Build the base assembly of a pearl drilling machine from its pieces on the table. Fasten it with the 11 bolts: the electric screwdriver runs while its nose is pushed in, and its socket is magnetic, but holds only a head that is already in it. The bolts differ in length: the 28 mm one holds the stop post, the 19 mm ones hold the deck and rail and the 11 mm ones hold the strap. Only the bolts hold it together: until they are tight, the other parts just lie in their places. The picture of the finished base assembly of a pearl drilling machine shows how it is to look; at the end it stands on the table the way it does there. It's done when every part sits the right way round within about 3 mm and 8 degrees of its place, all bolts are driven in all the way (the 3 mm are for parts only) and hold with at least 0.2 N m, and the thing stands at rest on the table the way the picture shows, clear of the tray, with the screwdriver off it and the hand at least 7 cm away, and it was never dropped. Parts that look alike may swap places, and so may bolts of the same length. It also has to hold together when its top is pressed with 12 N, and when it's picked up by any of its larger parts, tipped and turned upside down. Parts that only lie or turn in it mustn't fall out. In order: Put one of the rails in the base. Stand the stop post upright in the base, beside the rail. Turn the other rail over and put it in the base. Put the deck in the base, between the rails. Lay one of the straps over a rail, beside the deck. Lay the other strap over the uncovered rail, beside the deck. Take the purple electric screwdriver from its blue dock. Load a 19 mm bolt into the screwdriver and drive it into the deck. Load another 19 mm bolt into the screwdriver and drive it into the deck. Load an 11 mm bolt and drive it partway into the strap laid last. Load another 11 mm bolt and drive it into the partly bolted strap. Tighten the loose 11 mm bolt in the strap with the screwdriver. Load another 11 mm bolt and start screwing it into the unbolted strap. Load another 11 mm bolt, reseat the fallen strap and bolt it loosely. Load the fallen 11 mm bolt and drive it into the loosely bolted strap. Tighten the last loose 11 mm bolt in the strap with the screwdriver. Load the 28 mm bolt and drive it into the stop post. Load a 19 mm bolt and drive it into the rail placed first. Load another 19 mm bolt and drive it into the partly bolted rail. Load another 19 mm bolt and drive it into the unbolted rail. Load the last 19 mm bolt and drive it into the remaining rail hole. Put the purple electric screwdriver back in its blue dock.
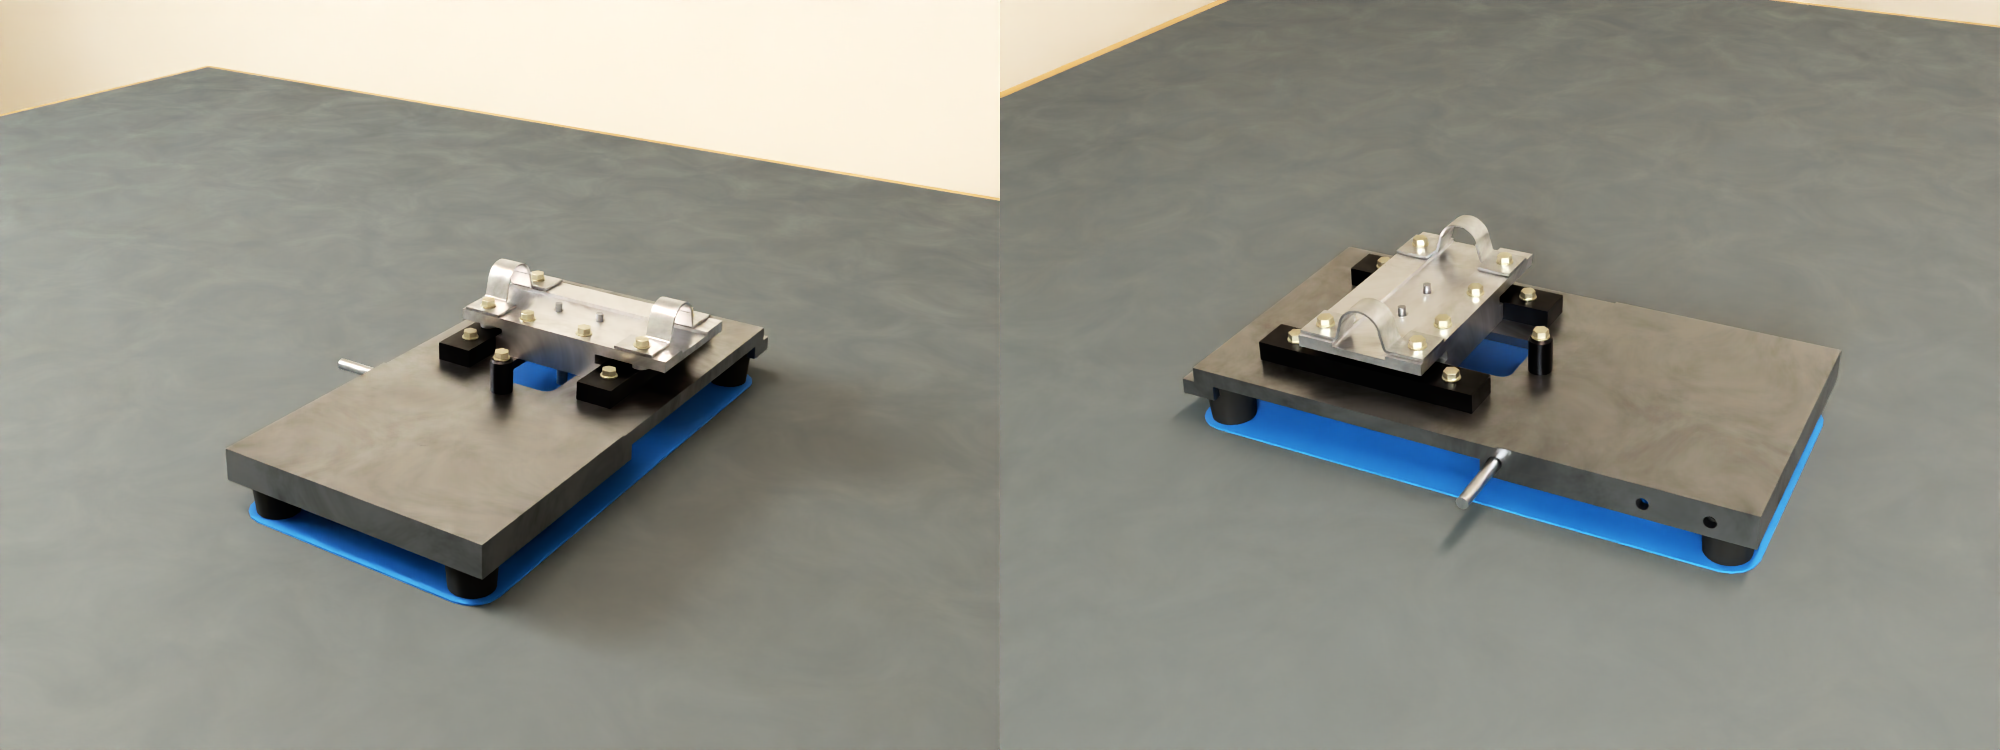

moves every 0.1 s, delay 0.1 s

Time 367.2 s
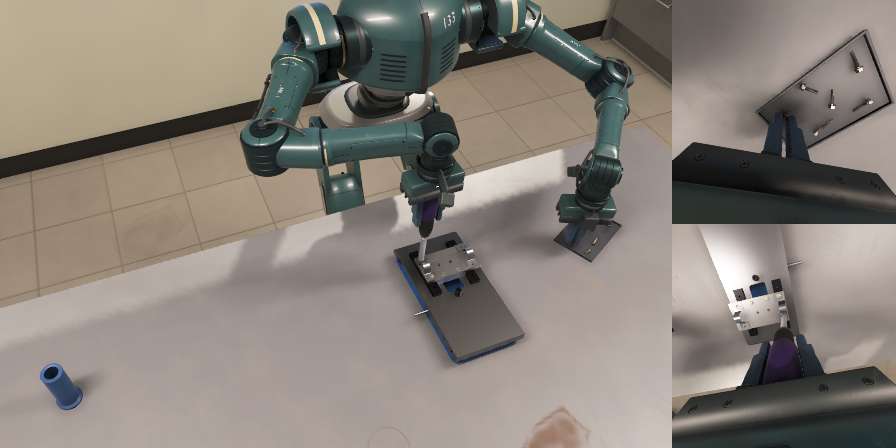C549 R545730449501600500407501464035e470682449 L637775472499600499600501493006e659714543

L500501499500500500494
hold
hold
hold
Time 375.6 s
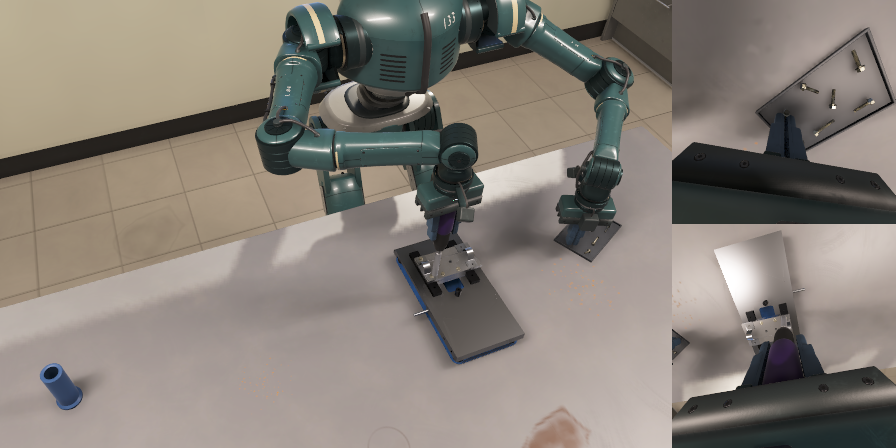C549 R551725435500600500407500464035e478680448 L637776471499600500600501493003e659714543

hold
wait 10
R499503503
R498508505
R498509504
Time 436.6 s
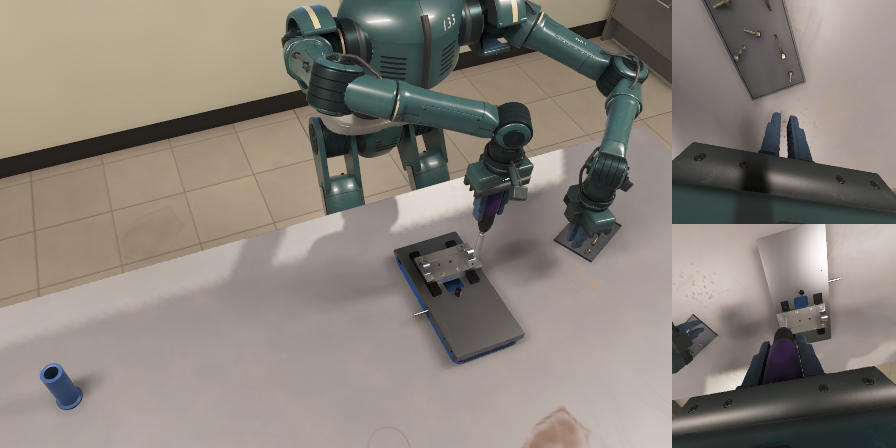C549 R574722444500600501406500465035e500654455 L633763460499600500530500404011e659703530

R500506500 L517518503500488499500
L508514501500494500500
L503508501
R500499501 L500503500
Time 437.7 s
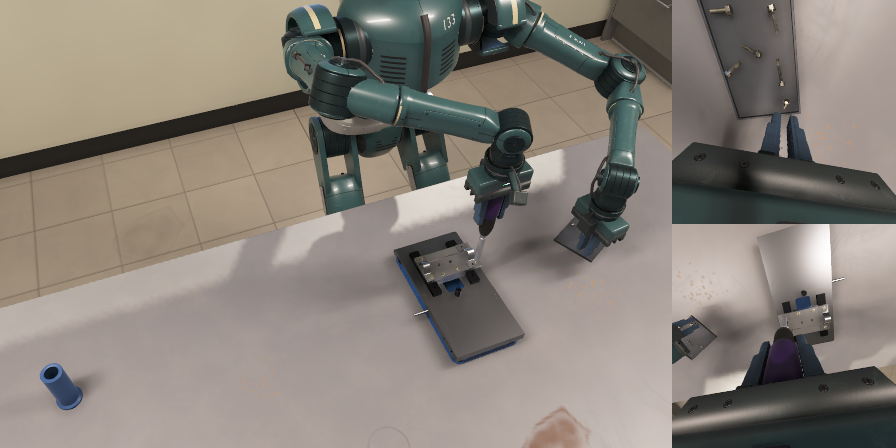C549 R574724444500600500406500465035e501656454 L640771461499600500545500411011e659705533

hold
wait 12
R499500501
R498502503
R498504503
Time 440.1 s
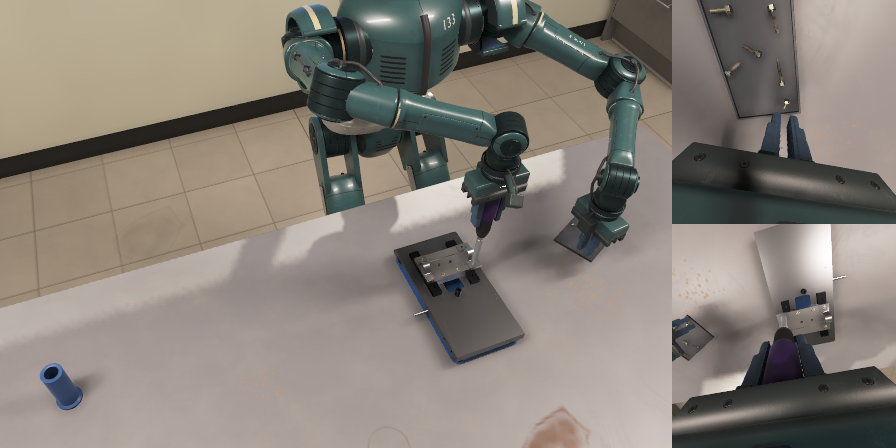C549 R573727445500600501406500465035e501656454 L640771461499600500545500410011e659705533

R500500500
hold
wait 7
R500500500
hold
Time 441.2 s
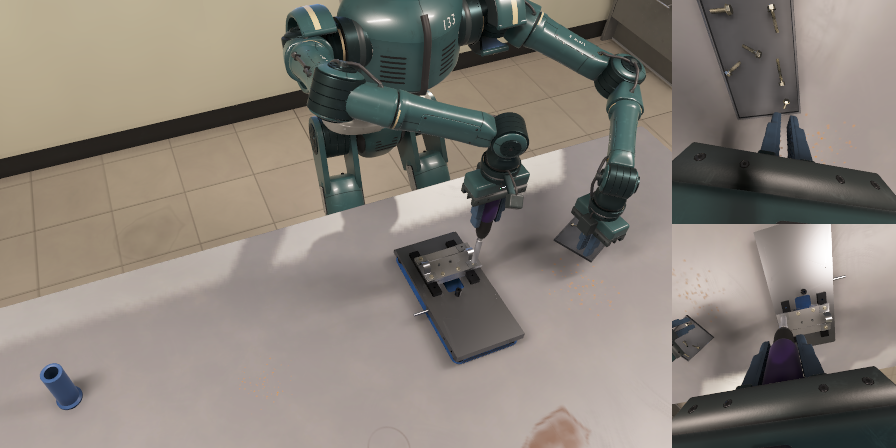C549 R573727445500600500406500465035e501657454 L640771461499600500545500410011e659705533

R500501500
hold
R500500500
R500500500
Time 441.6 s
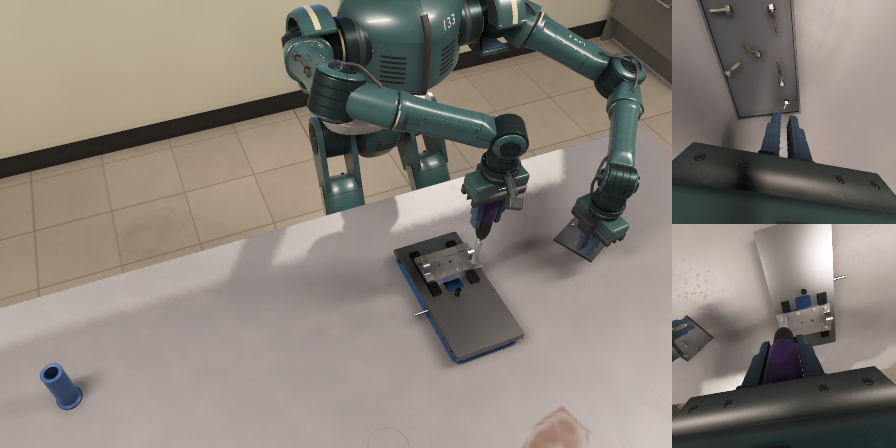C549 R573728445500600500406500465035e501657454 L640771461499600500545500410011e659705533

hold
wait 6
R499501500
R498503500
R498505500
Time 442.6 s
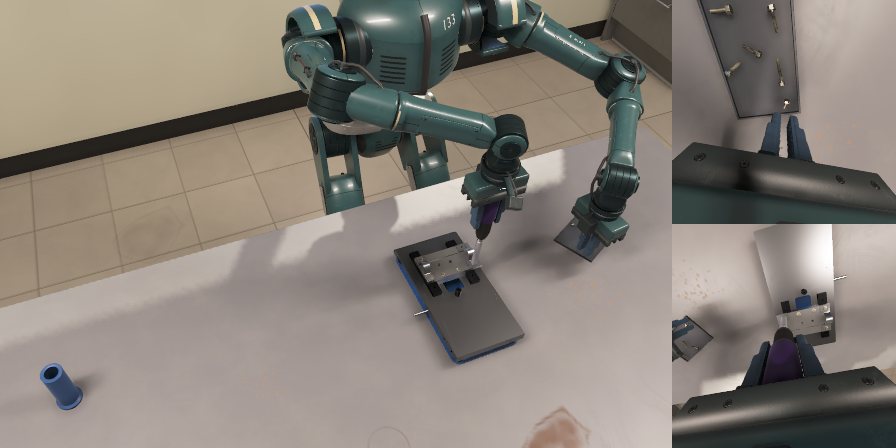C549 R573728445500600500406500465035e501657454 L640771461499600500545500410011e659705533

R499506500
R499506500
hold
hold
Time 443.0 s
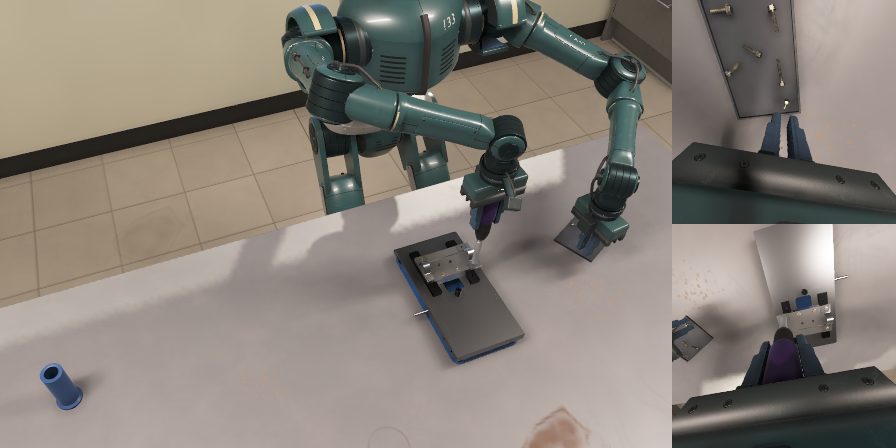C549 R573729445501600500406501465035e500657453 L640771461499600500545500410011e659705533

hold
hold
hold
hold
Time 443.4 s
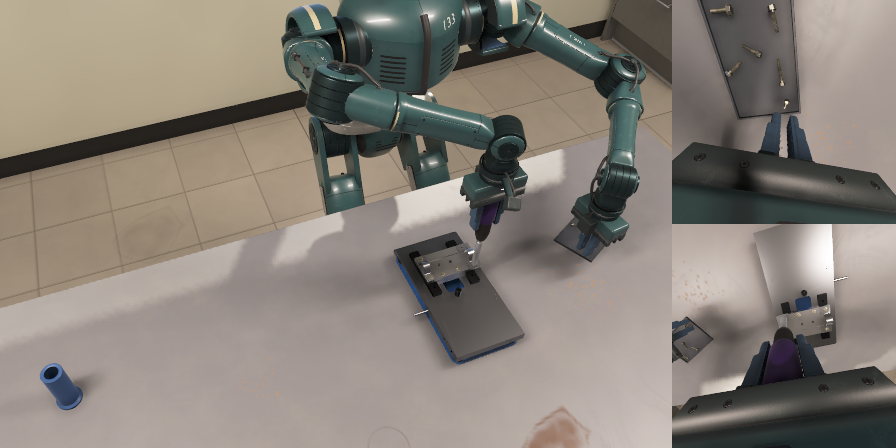C549 R573729445501600499406500465035e500657453 L640771461499600500545500410011e659705533

hold
hold
hold
R499504500
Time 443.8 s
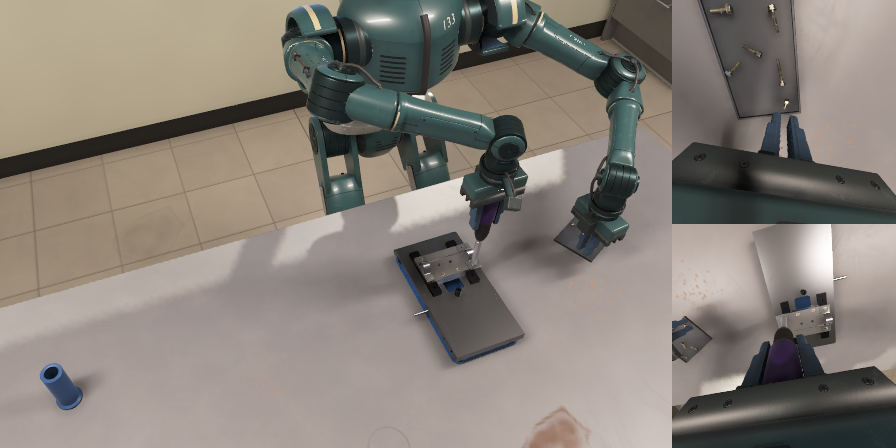C549 R573729445500600500406500465035e501657454 L640771461499600500545500410011e659705533

hold
hold
hold
hold
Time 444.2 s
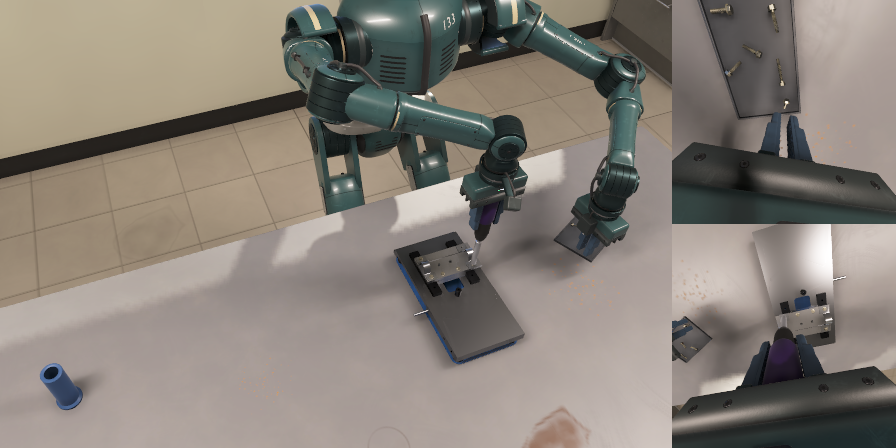C549 R573729445500600500406500465035e501657453 L640771461499600500545500410011e659705533

hold
hold
hold
hold
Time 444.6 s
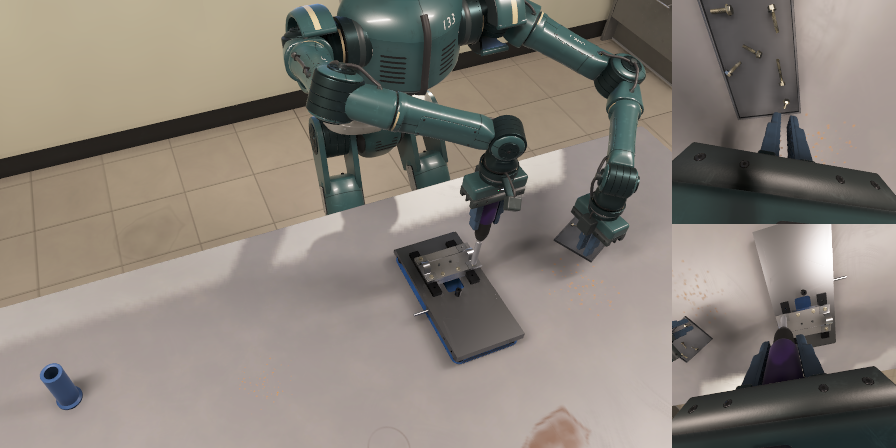C549 R573729445500600500406500465035e500657453 L640771461499600500545500410011e659705533

hold
hold
hold
hold
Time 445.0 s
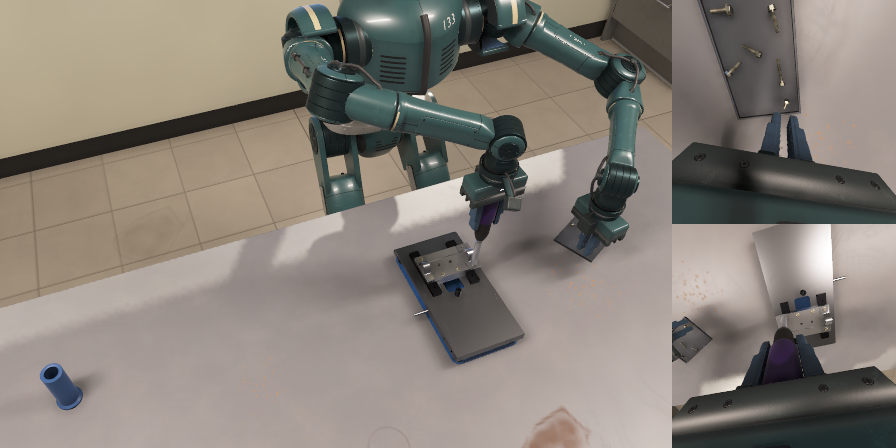C549 R573729445500600500406500465035e500657454 L640771461499600500545500410011e659705533

hold
hold
hold
hold
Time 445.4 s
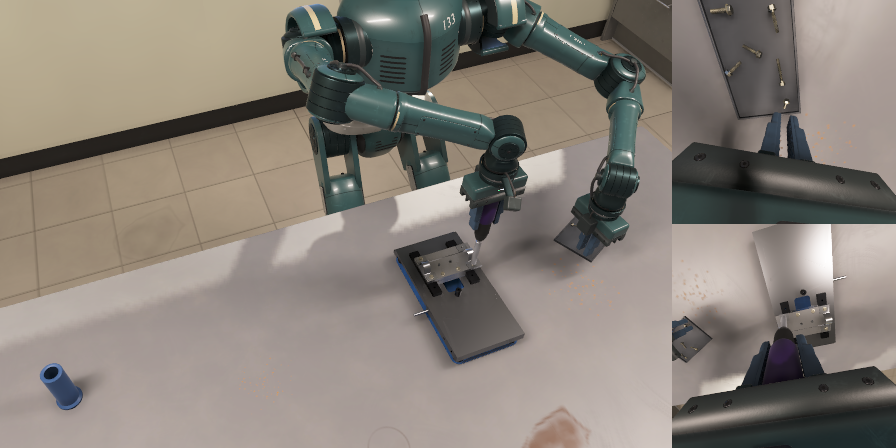C549 R573729445500600500406500465035e501657453 L640771461499600500545500410011e659705533

hold
hold
hold
hold
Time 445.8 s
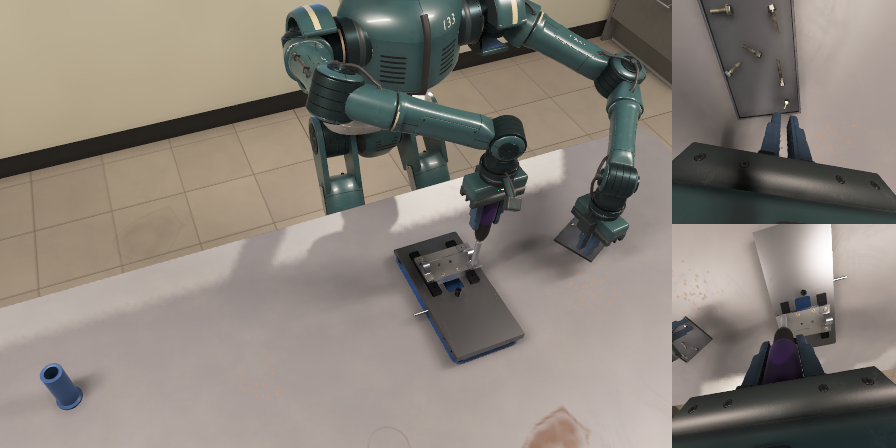C549 R573729445500600500406500465035e500657453 L640771461499600500545500410011e659705533

hold
hold
hold
hold
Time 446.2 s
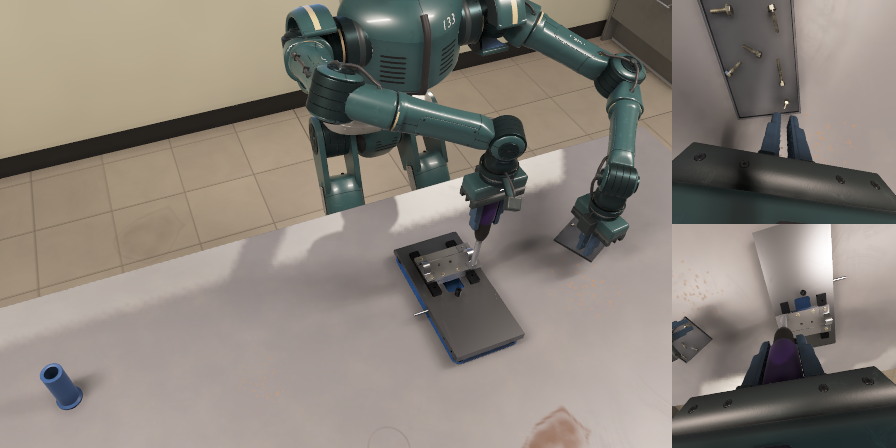C549 R573729445500600500406500465035e500657454 L640771461499600500545500410011e659705533

hold
hold
hold
hold
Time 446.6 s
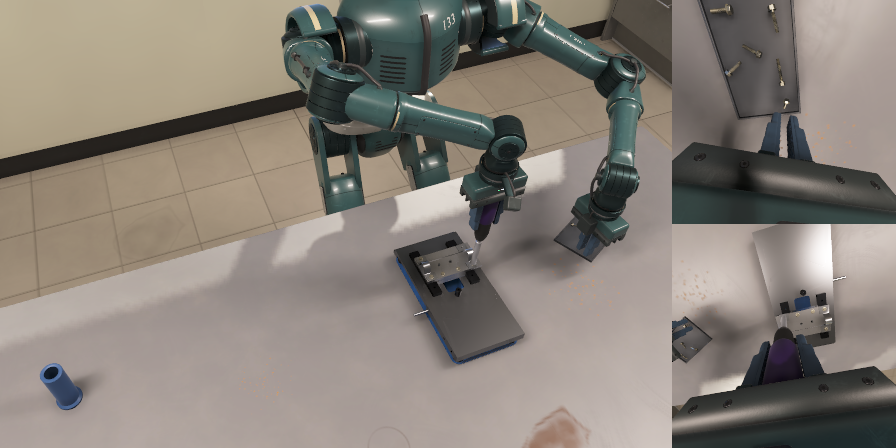C549 R573729445500600500406500465035e500657454 L640771461499600500545500410011e659705533

hold
hold
hold
hold
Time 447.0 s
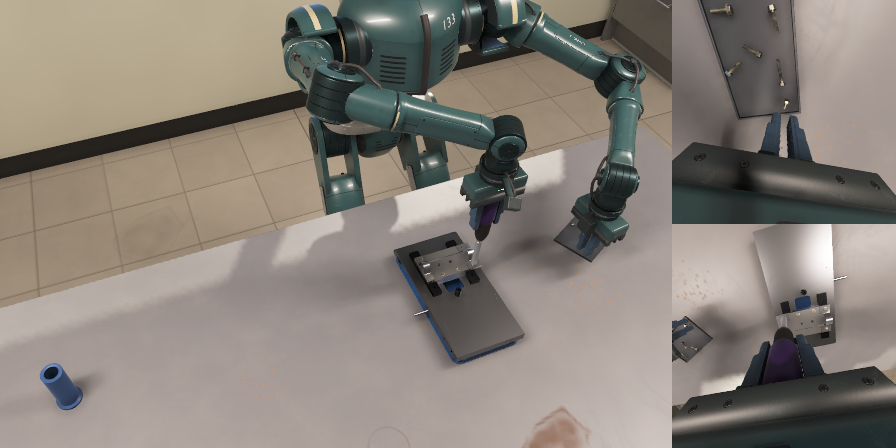C549 R573729445500600500406500465035e500657453 L640771461499600500545500410011e659705533

hold
hold
hold
hold
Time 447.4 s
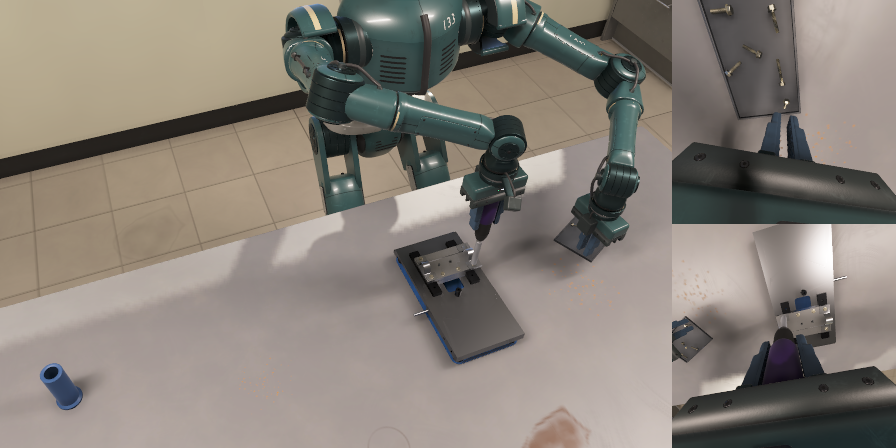C549 R573729445500600500406500465035e500657453 L640771461499600500545500410011e659705533

hold
hold
hold
hold
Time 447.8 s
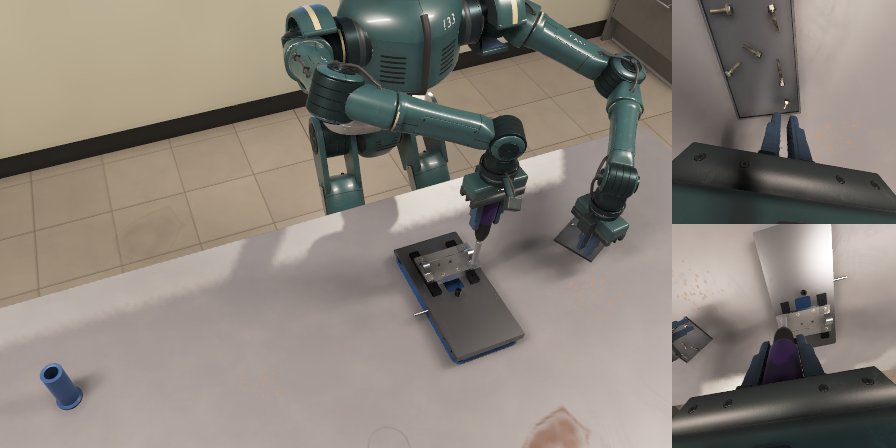C549 R573729445500600500406500465035e500657453 L640771461499600500545500410011e659705533

hold
hold
hold
hold
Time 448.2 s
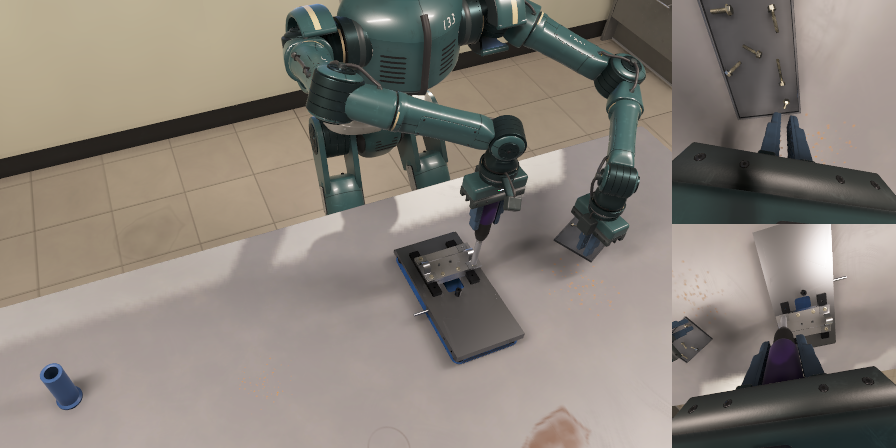C549 R573729445500600500406500465035e500657453 L640771461499600500545500410011e659705533

hold
hold
hold
hold
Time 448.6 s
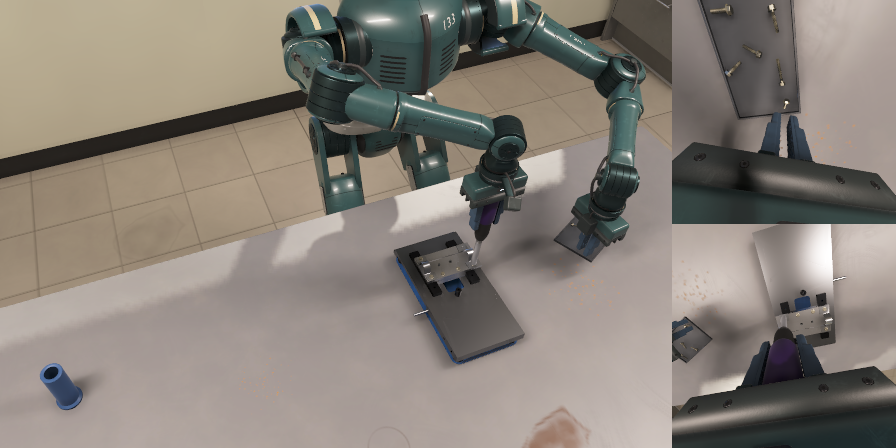C549 R573729445500600500406500465035e500657454 L640771461499600500545500410011e659705533

L501501500
L502502501500501500500
L504503502500502500500
L504503503500502500500
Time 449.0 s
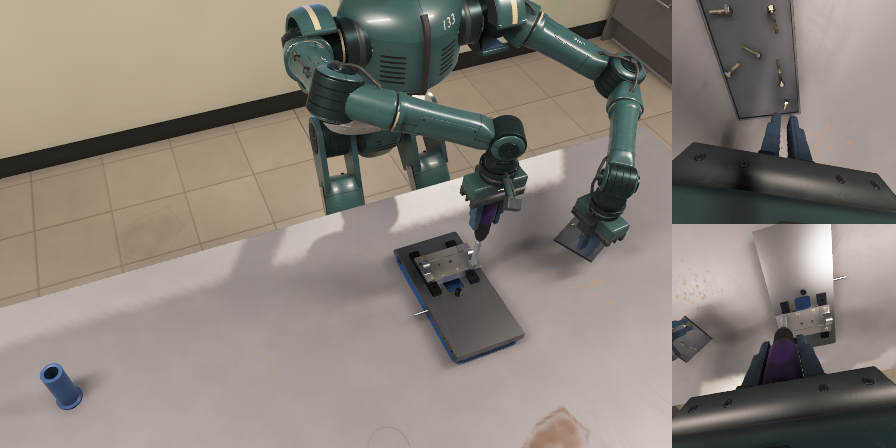C549 R573729445500600500406500465035e500657453 L640771461499600500544500410011e659705533

L503504503
L501505501500501500500
L500506500
L500506500
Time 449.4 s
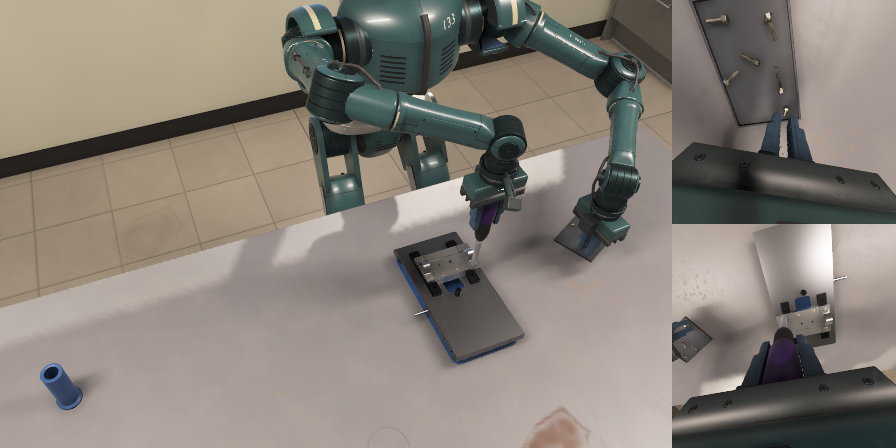C549 R573729445500600500406500465035e500657453 L641773462499600500542500409011e660706534

L501506500
L500505500
L500505500
R500499499500500500500 L500500500
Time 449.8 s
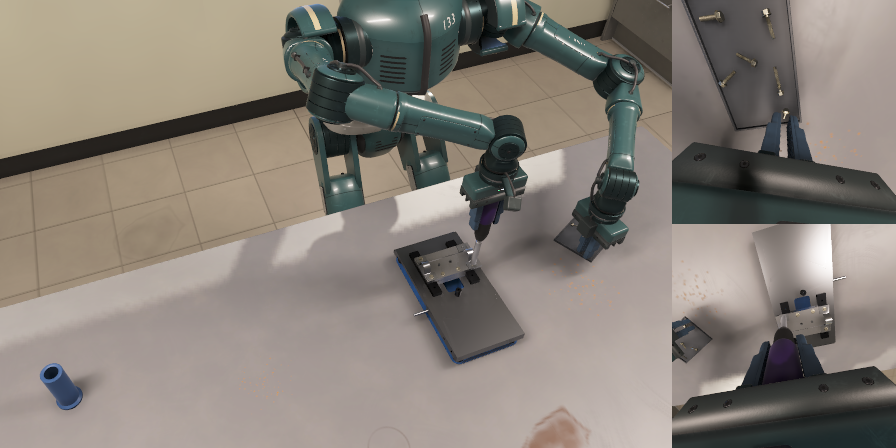C549 R573729445500600500406500465035e501657453 L641775462499600500542500409011e660707534

hold
hold
R500502500
hold
